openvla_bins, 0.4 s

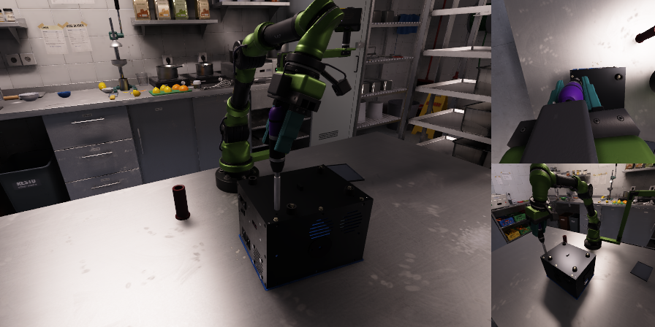R 58 -40 514, -31 92 23, -43 -35 83, 34. Camera 524, -3 -91 -42

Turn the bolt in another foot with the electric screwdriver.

128 129 128 128 128 128 0
